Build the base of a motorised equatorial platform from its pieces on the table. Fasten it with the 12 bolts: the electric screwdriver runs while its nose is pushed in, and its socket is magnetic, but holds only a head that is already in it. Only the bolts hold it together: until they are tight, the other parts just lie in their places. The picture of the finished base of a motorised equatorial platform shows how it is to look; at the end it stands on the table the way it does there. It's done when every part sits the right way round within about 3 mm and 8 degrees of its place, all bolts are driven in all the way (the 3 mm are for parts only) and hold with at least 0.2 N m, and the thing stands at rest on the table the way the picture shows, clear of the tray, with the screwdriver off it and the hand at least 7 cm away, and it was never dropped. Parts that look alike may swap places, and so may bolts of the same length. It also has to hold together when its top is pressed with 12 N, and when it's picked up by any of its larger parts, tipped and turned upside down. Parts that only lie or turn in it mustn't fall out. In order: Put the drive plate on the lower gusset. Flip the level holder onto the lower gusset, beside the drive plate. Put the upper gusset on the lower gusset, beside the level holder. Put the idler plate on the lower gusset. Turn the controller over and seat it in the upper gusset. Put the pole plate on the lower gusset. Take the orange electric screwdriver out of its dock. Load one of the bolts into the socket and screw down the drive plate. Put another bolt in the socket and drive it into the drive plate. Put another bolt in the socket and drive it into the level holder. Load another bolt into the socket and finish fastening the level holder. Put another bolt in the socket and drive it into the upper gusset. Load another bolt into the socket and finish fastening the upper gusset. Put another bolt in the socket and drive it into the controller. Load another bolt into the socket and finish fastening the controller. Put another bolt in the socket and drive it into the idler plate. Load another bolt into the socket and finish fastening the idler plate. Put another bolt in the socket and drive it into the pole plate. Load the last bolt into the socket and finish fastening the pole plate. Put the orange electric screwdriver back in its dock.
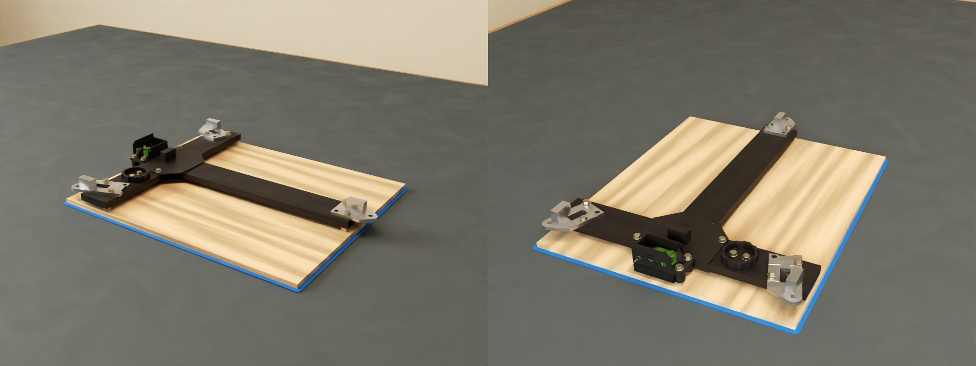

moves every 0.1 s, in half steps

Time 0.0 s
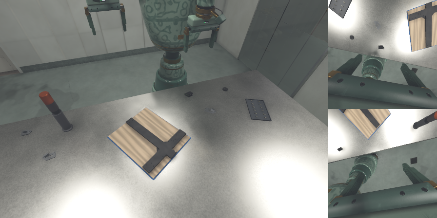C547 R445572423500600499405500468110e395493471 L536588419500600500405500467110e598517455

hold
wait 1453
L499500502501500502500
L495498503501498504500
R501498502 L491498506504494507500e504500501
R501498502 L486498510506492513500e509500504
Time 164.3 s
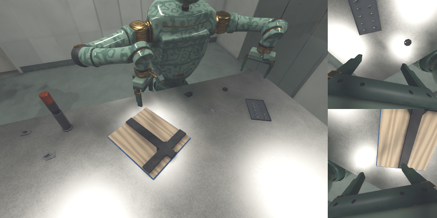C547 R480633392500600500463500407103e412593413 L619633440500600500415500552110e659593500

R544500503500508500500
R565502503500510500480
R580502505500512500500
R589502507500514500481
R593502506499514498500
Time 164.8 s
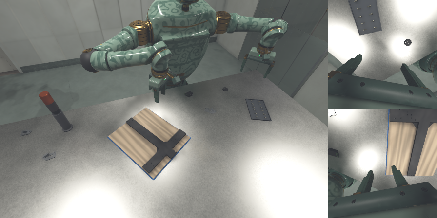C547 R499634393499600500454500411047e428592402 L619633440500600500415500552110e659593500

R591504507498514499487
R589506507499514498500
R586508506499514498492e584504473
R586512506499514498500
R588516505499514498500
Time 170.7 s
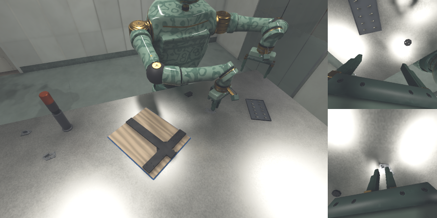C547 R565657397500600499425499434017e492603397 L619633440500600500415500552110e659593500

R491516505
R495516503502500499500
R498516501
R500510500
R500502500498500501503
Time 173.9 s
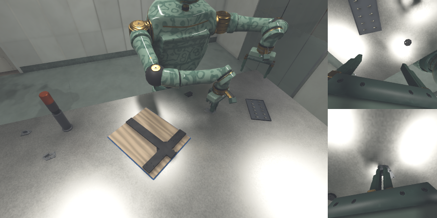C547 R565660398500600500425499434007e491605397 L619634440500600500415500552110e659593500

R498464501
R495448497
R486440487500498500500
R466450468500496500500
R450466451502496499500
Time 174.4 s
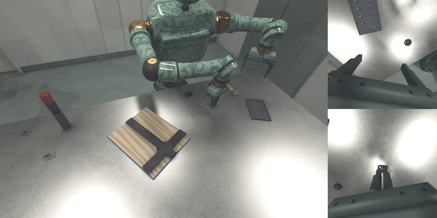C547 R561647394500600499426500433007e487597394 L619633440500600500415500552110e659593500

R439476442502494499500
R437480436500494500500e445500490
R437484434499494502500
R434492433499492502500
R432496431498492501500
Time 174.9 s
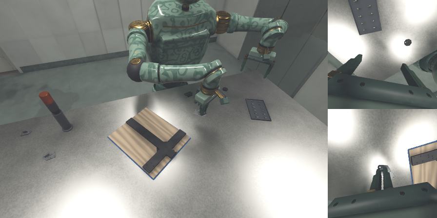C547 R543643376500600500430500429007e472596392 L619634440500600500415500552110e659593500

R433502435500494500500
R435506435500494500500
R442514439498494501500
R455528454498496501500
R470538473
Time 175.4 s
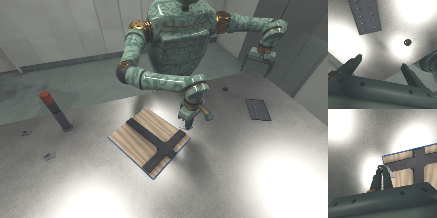C547 R527647360500600500434500425007e462600392 L619633440500600500415500552110e659593500

R486536487
R495528495
R498514501
hold
hold
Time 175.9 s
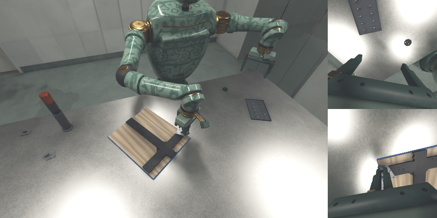C547 R525653358500600500434500425007e461604393 L619633440500600500415500552110e659593500

hold
hold
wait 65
R498502501
R498508501
R498512499
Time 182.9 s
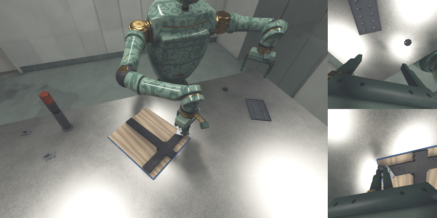C547 R525654358500600500434500425007e461604393 L619633440500600500415500552110e659593500

R500512500
R500508500e505512503
R498506501
R498504501
R501504502
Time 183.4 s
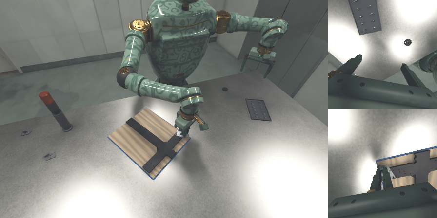C547 R525656357500600499434499425007e461607393 L619633440500600500415500552110e659593500

R501504502
hold
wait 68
R501504502502500499514
R499502502502500499509
hold
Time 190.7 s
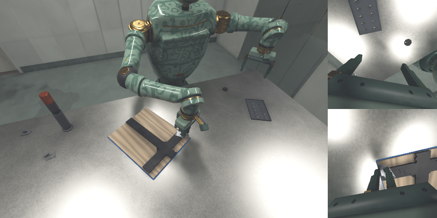C547 R525656358499600500434500425016e462607393 L619634440500600500415500552110e659593500

hold
hold
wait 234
R500500500 L498500501500500500489
R501488502 L490502501500506500500
R501472504499498498504 L478508502500512500463
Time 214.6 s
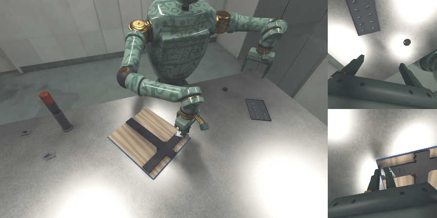C547 R525654358500600500434500425016e462606393 L617634440500600500416500555084e659593499

R507460511501498487500 L461516502500522500500
R511452520503496474507 L447522502500534500479
R517456533508494461500 L434530499500542500500
R522462544509492450507 L426538501500546500497
R526466549509490442500 L424544504500548500500
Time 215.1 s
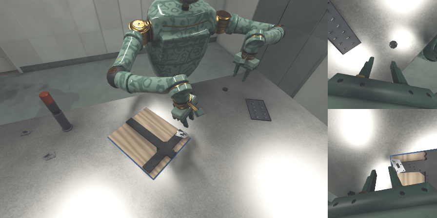C547 R529643366533594506443525422034e451607395 L601643441500600500441500581047e656598488

R527464553511488439505 L427548505501548502500
R525462553511488439500 L441550505501538502500
R523460554510490437503 L459552503499528502500
R523460554510490437500 L477544500498516501500
R525462553510488437500e475572544 L490532501
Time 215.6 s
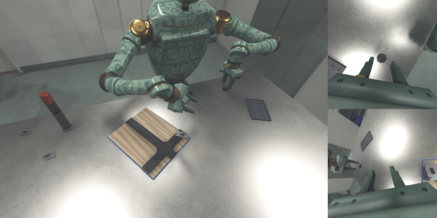C547 R536632380577560519476556421042e436622405 L589656442500600500466500594047e651610479

R523464554512488437500 L496518501500502500500
R521468554512490437500
R518468553511490439500
R516470552508490446500
R510478539508494459500
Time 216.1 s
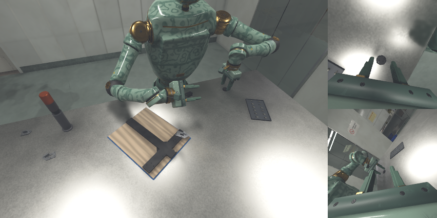C547 R540624394594511531517565426042e435642418 L589657442499600500466499594047e650611479

R507486525507496471500
R504492515504498484500
hold
R498498501500500500500
hold
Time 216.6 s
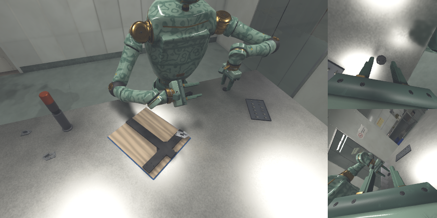C547 R541623396595502532523565428042e437646422 L589657442499600500466499594047e650611479

R500500500
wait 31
L500500500500500500494
L502506499
L504514499
L504516499
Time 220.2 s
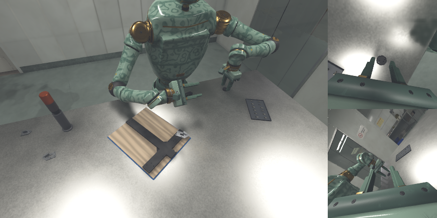C547 R541623396595502532523565427042e437646422 L589659442499600500466499594041e650613480

L504516499
L502512499498500501500
L500506500498500499503
hold
L500498500500500500495
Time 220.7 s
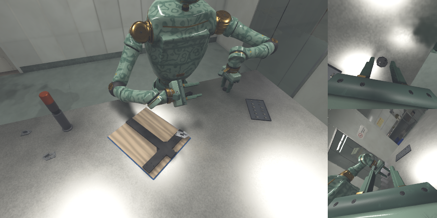C547 R541623396595502532523565427042e437646422 L590662442500600499466501594044e650614481

L500498500500500500460
L499500498500500500460
hold
L500500500
hold
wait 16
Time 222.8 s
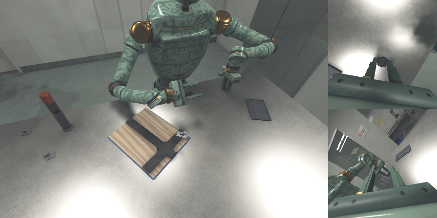C547 R541623396595502532523565427042e437646422 L590661442499600499466500594029e650614481

L500488500
L500472500
L499454496501498502500
L497442495502494506500
L489446490501482512500
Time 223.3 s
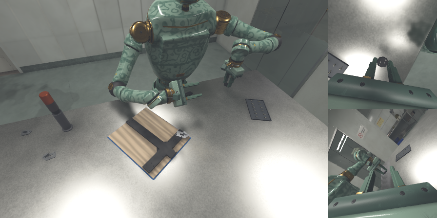C547 R541623396595502532523565427042e437646422 L589651441496600499463499593029e651608479

L481456482501470520500
L475468476502460531500
L469476471502452537500
L467478470502448539500
L466476466500446539500e504522522
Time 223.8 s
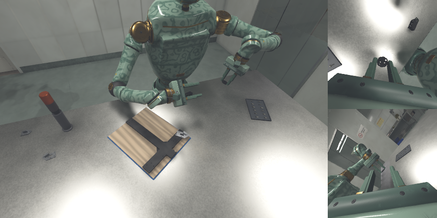C547 R541623396595502532523565427042e437646422 L581642433467594494430480569029e653606482

L468476465503448541500
L468476467507450542500
L468476467511450542500
L468476467514454546500
L468476467517456547500
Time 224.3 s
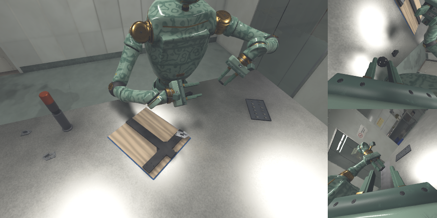C547 R541623396595502532523565427042e437646422 L572635423438576481422444528029e653612486

L470478467521458548500
L470480467526462549500
L468482465528466549500
L468482465530470550500
L466480466534474551500
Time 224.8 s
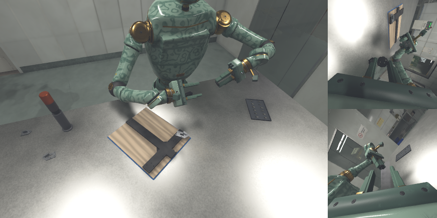C547 R541623396595502532523565427042e437646422 L564629413417548473454413486029e651619487

L468482467536480550500
L471484468536484550500
L473482468537484552500
L472480466537484552500
L470482465534486549500
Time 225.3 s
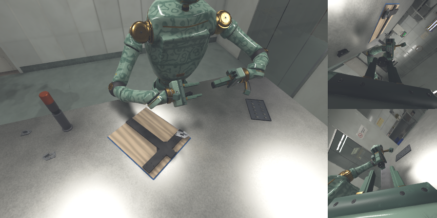C547 R541623396595502532523565427042e437646422 L557624403405514471503413450029e644630483

L465486464530488544500
L463490471522492529500
L466494482509496512500
L477496492503498503500
L491500496
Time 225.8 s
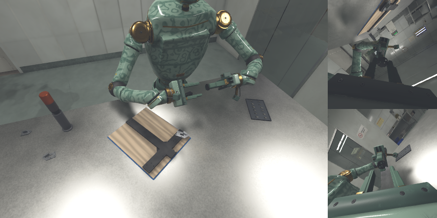C547 R541623396595502532523565427042e437646422 L549622397406500467521423439029e638636478

hold
hold
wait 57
R502500501500500500503
R512498505499500498500
R525496508501500496497
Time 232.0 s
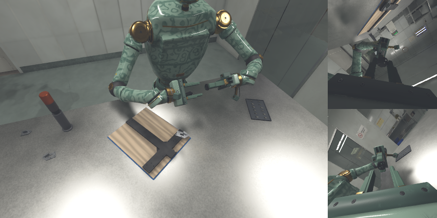C547 R541622397595502532523564427042e437646422 L549622398405501467520423439029e637636478

R534498510
R499502496500500500500 B500500500
R499500498
hold
hold
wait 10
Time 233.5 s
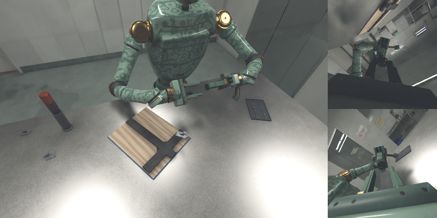C547 R542622397595502532523564427039e437647422 L549622398406500467521423439029e637636478

hold
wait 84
Re490486492
Re473466483
Re465454478
Re469452477
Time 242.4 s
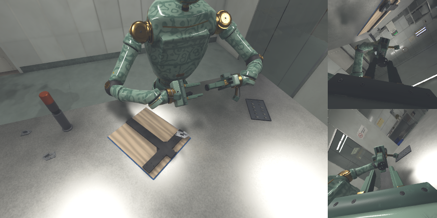C547 R542622397595502532523564427039e433641419 L549622397406501467521423439029e637636478

Re471452479
Re478460481
hold
hold
hold
hold
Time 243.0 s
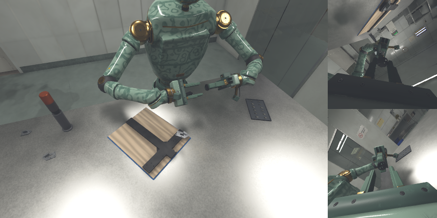C547 R541622397595502532523564427039e428633415 L549622397406501467521423439029e637636478

hold
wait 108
R501498502500500500489
R511498503502500499500
R520498507501500498508
R525496510501500498500
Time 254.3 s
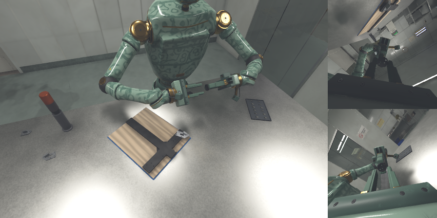C547 R544622397595501532524564427033e430634415 L549622397406501467521423439029e637636478

R523496510
R521498509
R519498507
hold
hold
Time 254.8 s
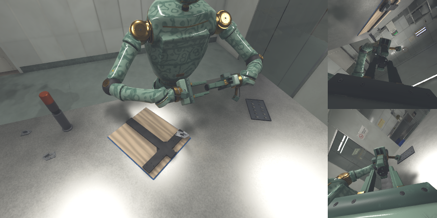C547 R549622399595500532524565428038e434635413 L549622397406501467521423439029e637636478

hold
R501500502502500499462
hold
R501498502
hold
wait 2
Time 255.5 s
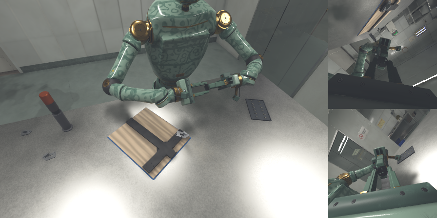C547 R549622399595500532524565428029e434635413 L549622397405501467521423439029e637636478

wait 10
L498498501500500500515
hold
hold
hold
hold
hold
R494500500 L505498503
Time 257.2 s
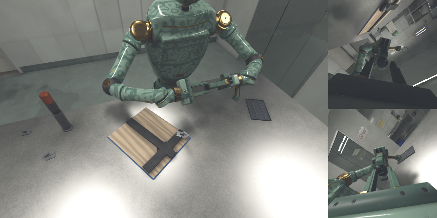C547 R549622399595500532524565428029e434635413 L549622397405501467521423439044e637636477

R481500493 L519498507
R469500484503504505500 L528500513497502497500
R461504471510514514500 L537502521493510489500
R463508462516524523500 L538506527490518478500
R470512456521532534500 L529510530485526467500
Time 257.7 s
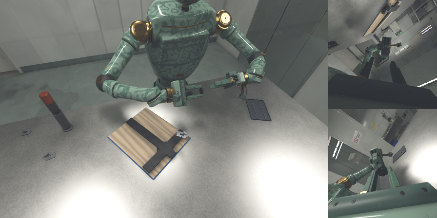C547 R541623393597508522510572432029e425629415 L557623401404508474510419442044e642633481

R474516449527536540500 L519512532481532460500
R473516447530540542500 L517512531478534456500
R471516448530542542500 L518512530477536454500
R470516448528542542500 L520512530479538452500
R470520448530542542500 L522514529479538452500
